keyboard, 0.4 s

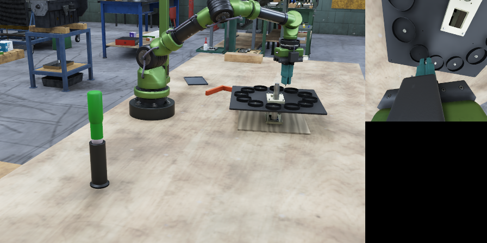R 391 379 1554, 0 100 0, -96 0 -27, 5. Camera 504, 0 33 94, 100 -1 0

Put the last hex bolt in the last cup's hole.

> d4 s2 q42 x4
